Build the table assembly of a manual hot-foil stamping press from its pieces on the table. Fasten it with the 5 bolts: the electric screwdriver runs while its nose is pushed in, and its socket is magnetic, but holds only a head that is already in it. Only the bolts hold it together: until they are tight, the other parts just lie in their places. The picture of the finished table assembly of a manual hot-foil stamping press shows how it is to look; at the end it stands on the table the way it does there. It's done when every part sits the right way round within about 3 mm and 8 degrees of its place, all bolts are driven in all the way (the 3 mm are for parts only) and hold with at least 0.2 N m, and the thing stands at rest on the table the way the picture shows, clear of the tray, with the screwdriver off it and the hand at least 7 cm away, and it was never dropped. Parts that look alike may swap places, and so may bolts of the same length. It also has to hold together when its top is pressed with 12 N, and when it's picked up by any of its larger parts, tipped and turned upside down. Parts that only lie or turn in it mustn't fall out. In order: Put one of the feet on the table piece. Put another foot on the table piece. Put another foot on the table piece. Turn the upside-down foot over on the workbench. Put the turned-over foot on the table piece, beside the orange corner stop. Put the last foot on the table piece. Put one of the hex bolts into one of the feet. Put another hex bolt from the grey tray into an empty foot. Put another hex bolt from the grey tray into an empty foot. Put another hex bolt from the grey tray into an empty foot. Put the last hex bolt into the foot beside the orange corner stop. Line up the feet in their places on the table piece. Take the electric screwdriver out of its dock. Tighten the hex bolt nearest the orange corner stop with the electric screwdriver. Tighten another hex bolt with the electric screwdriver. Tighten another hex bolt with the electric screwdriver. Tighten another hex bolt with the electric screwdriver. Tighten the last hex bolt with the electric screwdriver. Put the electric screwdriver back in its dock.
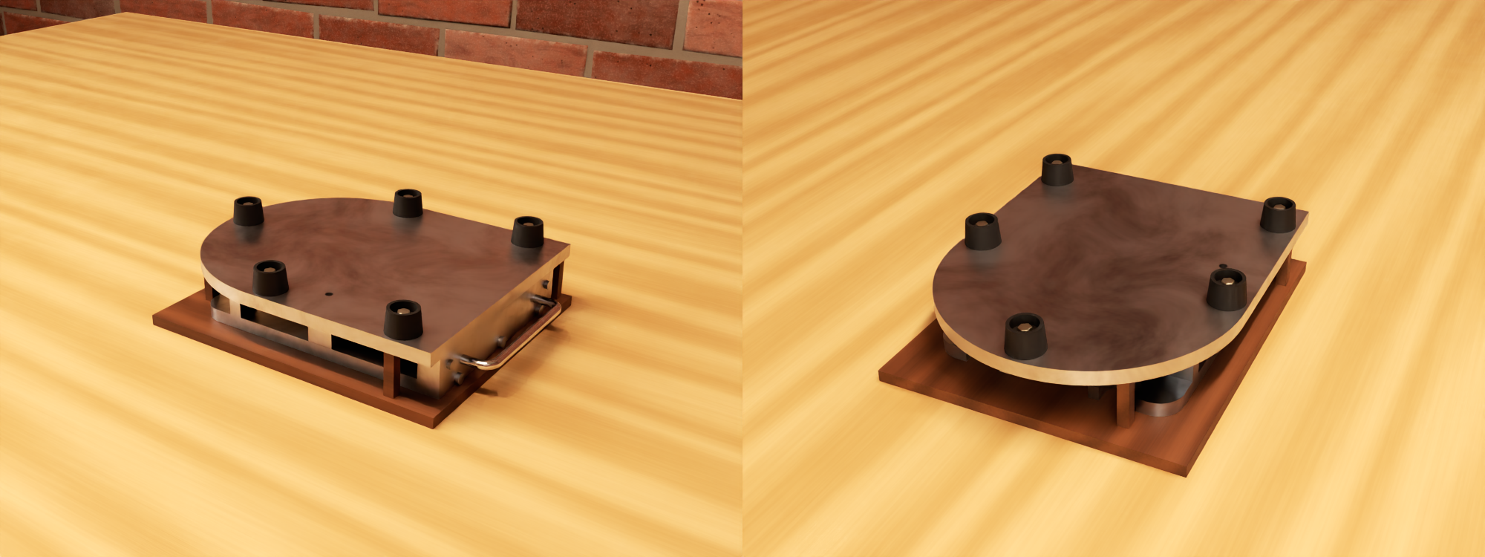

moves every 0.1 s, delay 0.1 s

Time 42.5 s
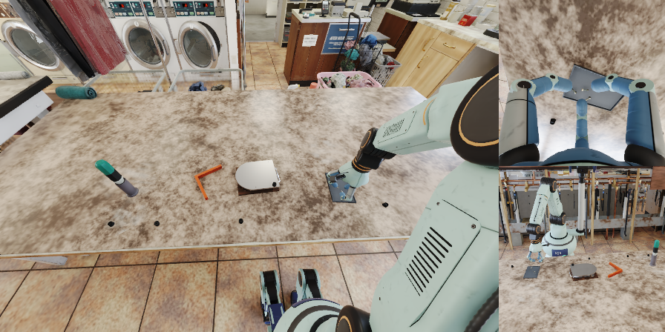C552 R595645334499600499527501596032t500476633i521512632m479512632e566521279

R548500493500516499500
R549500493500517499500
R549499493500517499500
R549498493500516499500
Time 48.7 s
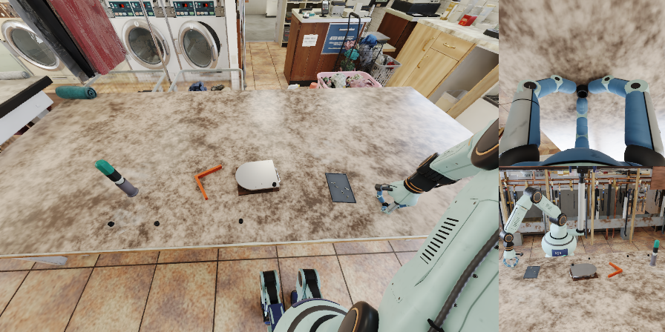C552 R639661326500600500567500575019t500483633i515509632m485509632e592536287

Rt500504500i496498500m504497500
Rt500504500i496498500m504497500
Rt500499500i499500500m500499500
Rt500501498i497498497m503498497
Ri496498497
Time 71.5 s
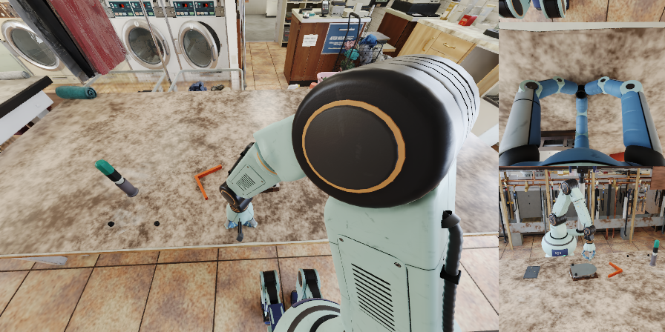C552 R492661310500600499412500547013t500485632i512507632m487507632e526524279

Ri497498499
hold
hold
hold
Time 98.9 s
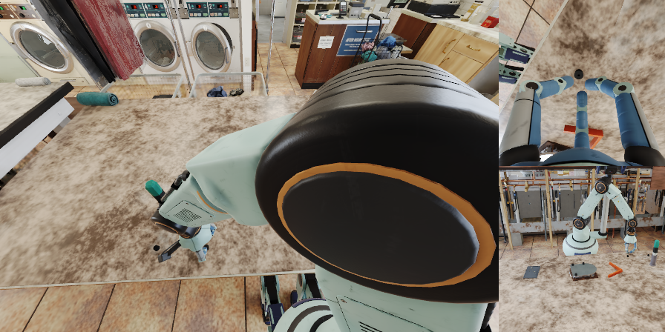C551 R462647289500600500474500597008t500481642i508505640m492504640e517520269

Rt500495504i513507506m487508506
R500500500
hold
hold
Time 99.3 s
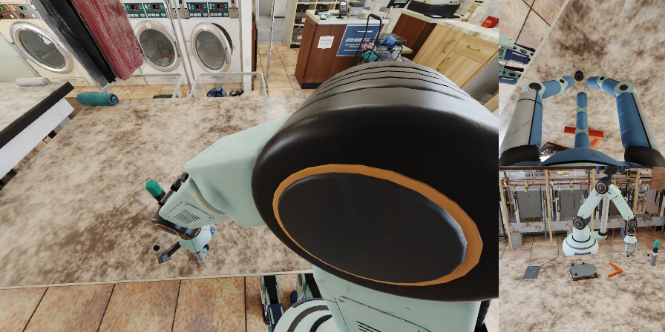C551 R462647289500600500474500597028t500477646i519510646m481511646e517520269

Rm498501501
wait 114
R500500500499500500500t500499500i501501500m499500500
R500499500498501500500
R500499500496503501500t500499500
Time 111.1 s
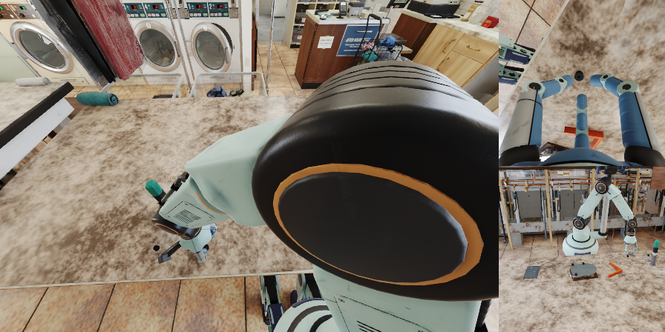C551 R462647289500600499474501597032t500476646i521512646m479512647e517520269

R501499501492504502500
R501500501489505502500
R501500501486507502500
R501500501485508502500
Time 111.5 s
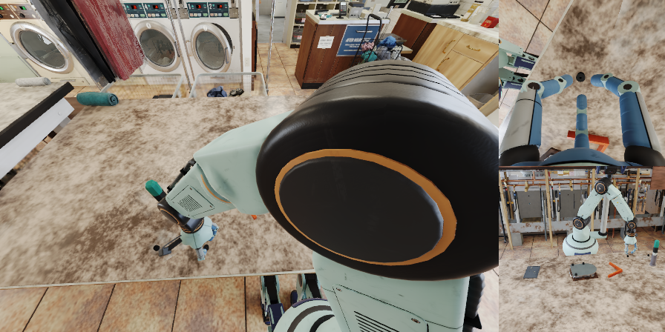C551 R462647289497599486481513597033t500475646i521512646m478512647e518522273

R501500501484508501500
R501501501483507501500
R501501501483507501500
R501500501483508500500
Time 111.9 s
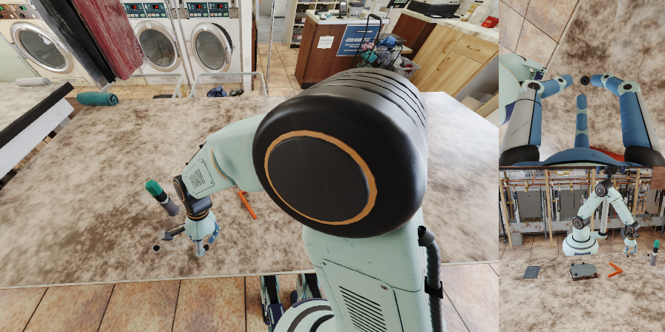C551 R462646289493593463491536593033t500475646i521512646m478512647e517526279

R500500501483508500500
R500500501483507500500
R500500501483506499500
R500501501483506499500
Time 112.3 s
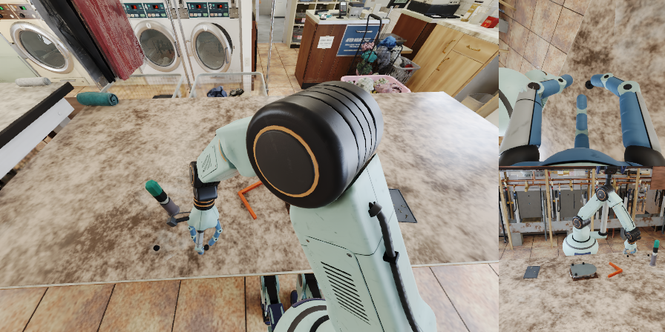C551 R462646288487581442502558581033t500475646i521512646m478512647e515532287

R501501501483506498500
R501501501484505498500
R501501500486504498500
R501502500489504498500
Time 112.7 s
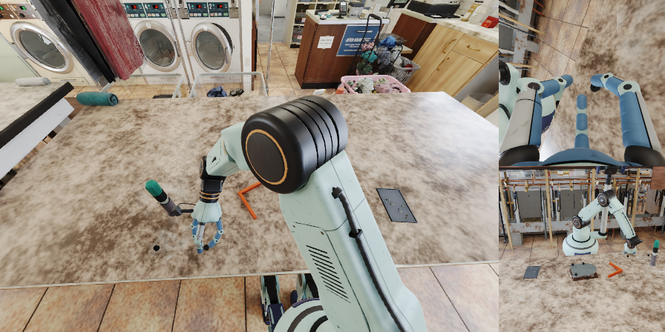C551 R462646288484565426509576565034t500475646i521512646m478512647e513541295

R501506500492503499500
R501510499495501500500
R500511499497501500500
R500509500
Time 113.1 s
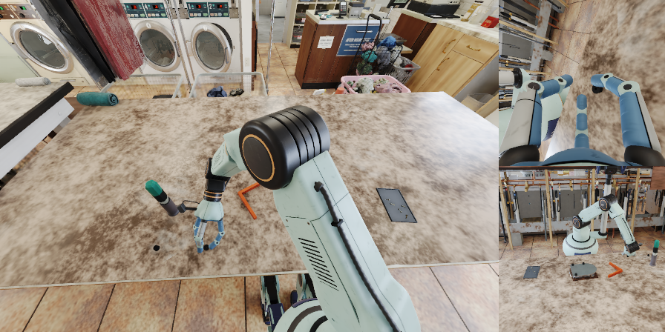C551 R463648288482557420512582556034t500475646i521512646m478512647e512546298

R500506500
R500503500
hold
hold
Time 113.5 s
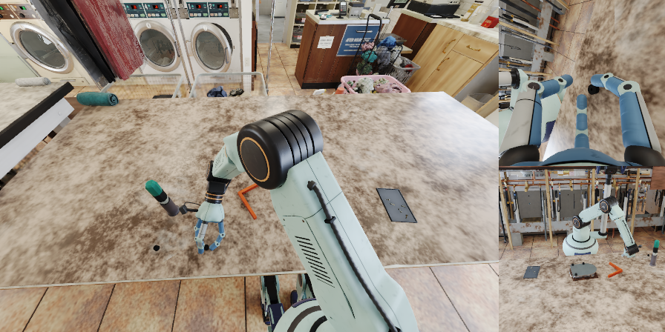C551 R463650288482557420513582555034t500475646i521512646m478512647e512547299

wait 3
R500502500
R500504500
R500505500
R500505499
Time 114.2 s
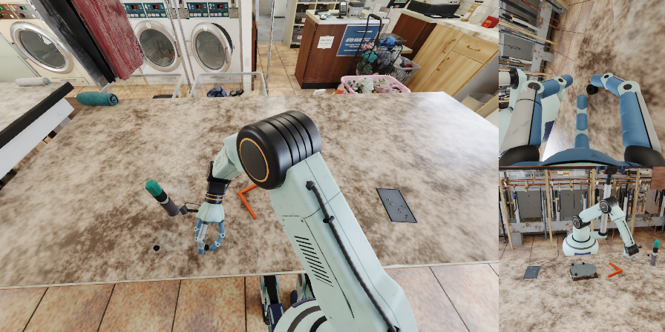C551 R463652288482557420513582555034t500475646i521512646m478512647e511548299

R500505499
R500504500
hold
R500502500
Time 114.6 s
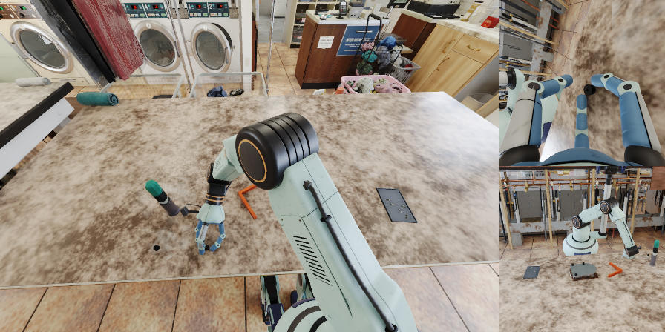C551 R463653288482557420513582555034t500475646i521512646m478512647e511549300

R500502500
R500503500
R500503501
R500499500
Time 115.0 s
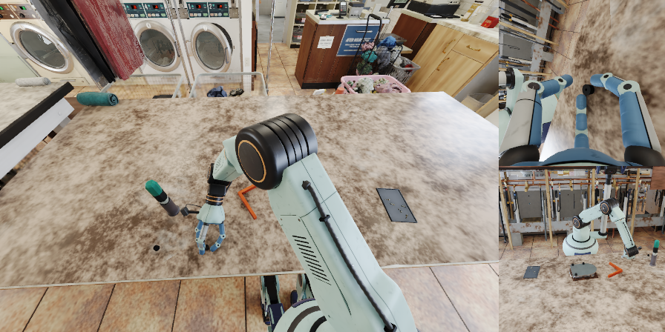C551 R463654288482557420513582555032t500475646i521510646m478510646e511549300

Ri501502501m500503500
hold
Rm500501500
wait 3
Rt500505500i495498500m503498500
hold
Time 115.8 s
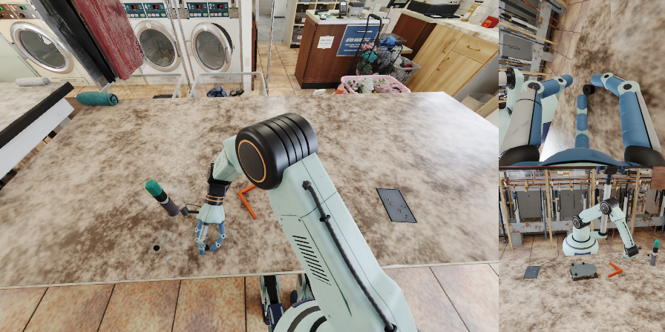C551 R463654288482557420513582555033t500476646i521512647m479512646e511549300

Rt500505500i495497500m504498500
Rt500505500i495497500m504498500
Rt500505500i495497500m504498500
Rt500505500i495497500m504498500
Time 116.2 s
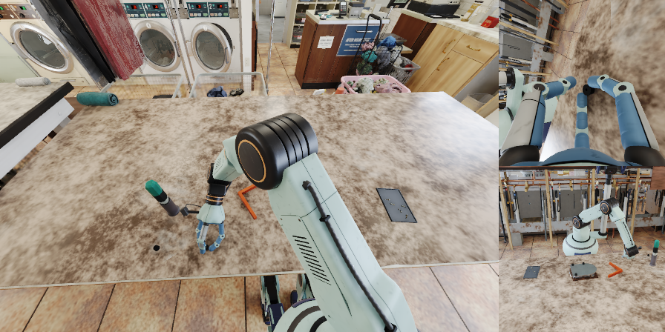C551 R463654288482557420513582555020t500483647i515509647m483510646e511549300

Rt500505500i499500499m499500500
Rt500505500m499500500
Rt500505500
Rt500505500
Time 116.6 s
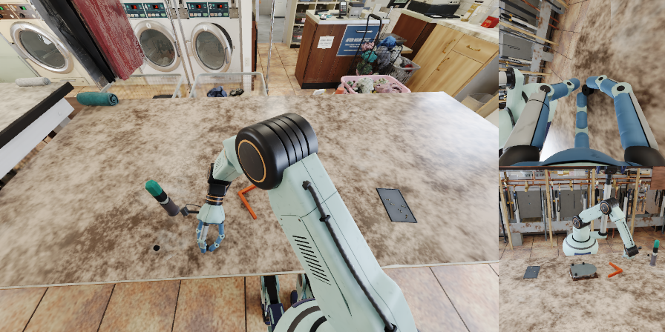C551 R463654288482557420513582555016t500489647i515508646m482510647e511549300

Rt500505500m501500500
Rt500505500i501500500
Rt500501499i498498499m504498498
Rt500503497i493496497m508496496
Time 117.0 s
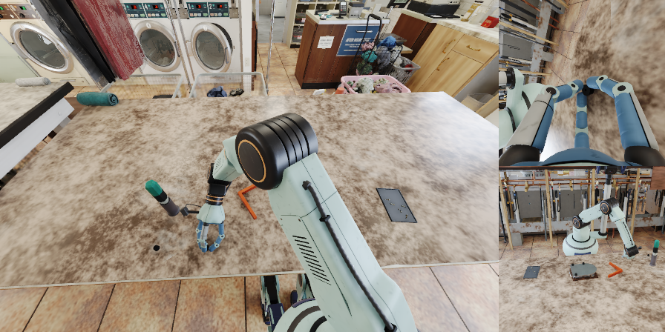C551 R463654288482557420513582555012t500495646i515508646m483510647e511549300

Rt500503497i491495496m509495496
Rt500504498
Rt500502499m508497497
hold
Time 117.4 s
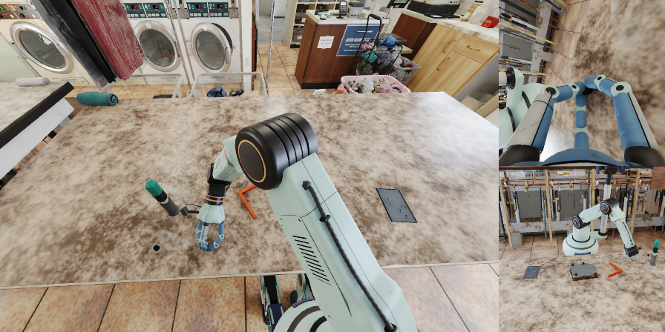C551 R463654288482557420513582555007t500497644i514505646m484507646e511549300

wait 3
Rm508498497
hold
hold
Ri492499497
R500497500
R499495499504500499500
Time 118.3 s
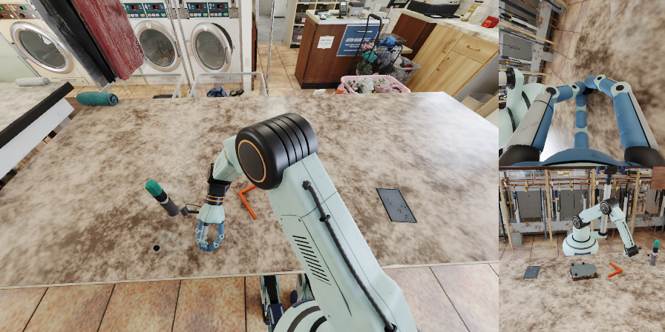C551 R463653288482557420513582555007t500497644i514506646m485507646e511549300

R499495498510500498500
R499495498514500497500
R500497498516500496500
R499498497516500496500
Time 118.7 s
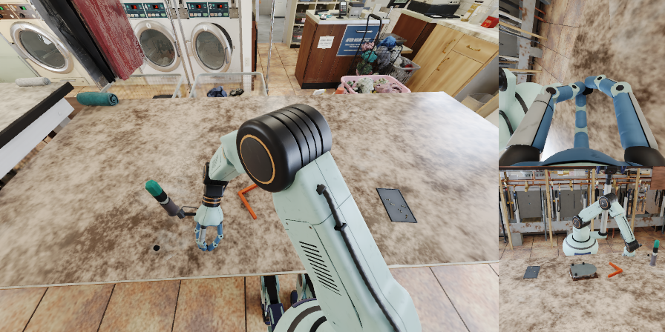C551 R462652287485571432516570570007t500497644i514506646m485507646e512540293

R499499497516500496500
R500499498516500496500
R500500498516499496500
R500500497516499497500m509499497
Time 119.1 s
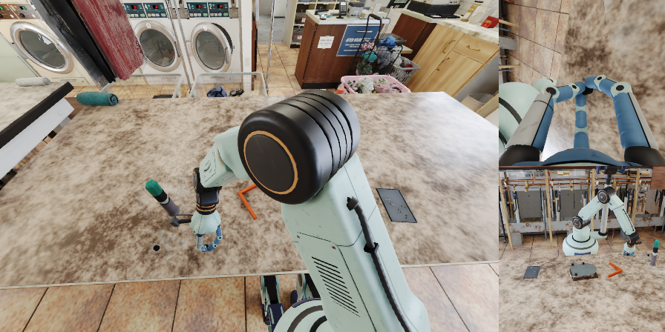C551 R463652287490586450519551584007t500497644i514506646m485507646e514531285

R499500497516500497500
R500499498516500496500
R499499498516500496500i491499496
R499500497516500496500
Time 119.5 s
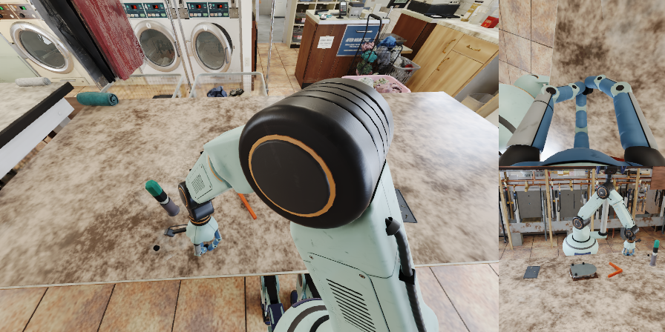C551 R463653286495596472521528594007t500497644i514506646m485507646e515526277

R499501497516500497500
R499501497516500497500m509498496
R500501497516500496500
R500501497516500496500
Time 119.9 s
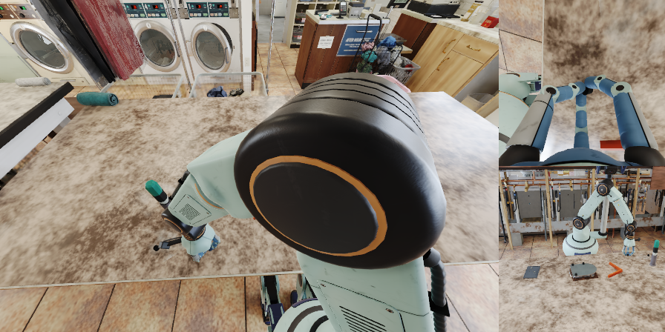C551 R463653286500600495522505598007t500497644i514506646m485507646e514523271

R500501498517500497500
R500501499513500498500
hold
hold
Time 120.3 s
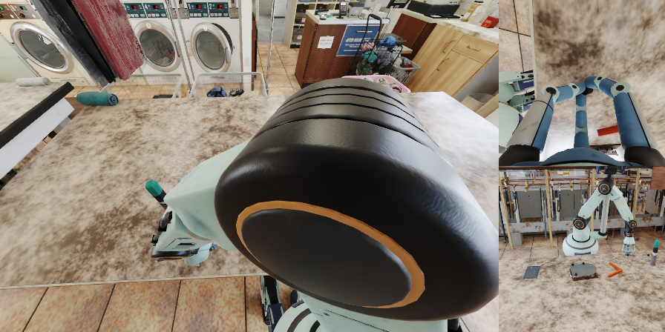C551 R462653286503599513521487597007t500497644i514506646m485507646e512522267

Rt500500501
Ri491499497
hold
R500501500t500501499
